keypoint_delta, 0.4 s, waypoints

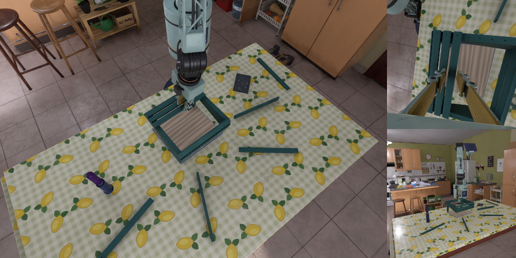R -46 856 629, -13 98 16, 61 21 -76, 37. Base. Camera 1050, 0 87 50, 100 0 0

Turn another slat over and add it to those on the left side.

R500491500497499504503501497 B500500500
